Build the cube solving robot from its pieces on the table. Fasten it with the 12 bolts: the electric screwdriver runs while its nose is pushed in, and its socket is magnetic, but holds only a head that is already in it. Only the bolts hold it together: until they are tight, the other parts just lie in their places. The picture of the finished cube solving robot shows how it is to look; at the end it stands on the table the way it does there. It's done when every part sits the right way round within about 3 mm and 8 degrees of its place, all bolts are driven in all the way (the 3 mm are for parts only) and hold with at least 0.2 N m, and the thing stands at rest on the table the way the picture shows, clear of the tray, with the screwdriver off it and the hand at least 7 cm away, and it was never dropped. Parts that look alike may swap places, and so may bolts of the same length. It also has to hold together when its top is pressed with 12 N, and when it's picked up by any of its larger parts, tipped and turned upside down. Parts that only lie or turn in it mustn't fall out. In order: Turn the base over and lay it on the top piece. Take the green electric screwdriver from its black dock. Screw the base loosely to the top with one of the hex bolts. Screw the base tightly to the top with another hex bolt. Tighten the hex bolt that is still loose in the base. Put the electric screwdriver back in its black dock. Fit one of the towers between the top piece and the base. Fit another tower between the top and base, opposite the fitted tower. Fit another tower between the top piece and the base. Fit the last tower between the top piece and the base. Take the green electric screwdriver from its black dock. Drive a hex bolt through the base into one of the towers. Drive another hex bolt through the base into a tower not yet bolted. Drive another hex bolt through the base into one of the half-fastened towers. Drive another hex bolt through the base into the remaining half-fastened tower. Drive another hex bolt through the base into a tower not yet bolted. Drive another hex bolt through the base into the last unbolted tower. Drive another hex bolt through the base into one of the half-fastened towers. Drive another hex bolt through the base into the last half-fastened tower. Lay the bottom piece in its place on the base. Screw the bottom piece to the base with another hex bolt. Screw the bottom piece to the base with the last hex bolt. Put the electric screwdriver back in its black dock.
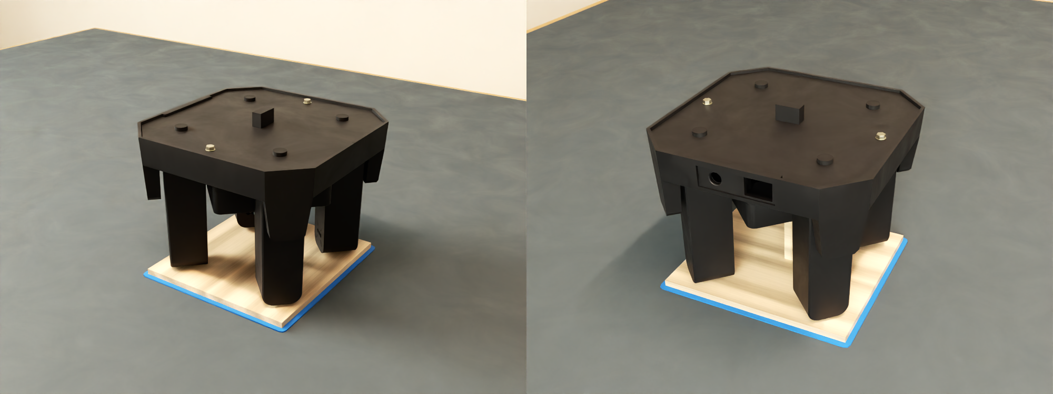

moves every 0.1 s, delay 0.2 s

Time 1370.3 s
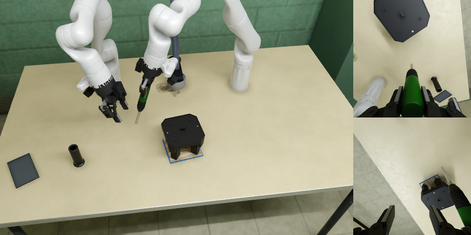C547 R451702441534594492524500597060e432608524 L470699466471596507475499403031e535625527

R497506525500480491500e484501493 L494512503500481504500e493495527
R498508525501479491500e481502490 L493513503500479505500
R498511526501478491500e481503485 L494515502499477505500
R500514524502480491500 L494514502499480504500
R502514519502486493500 L495511502499485503500
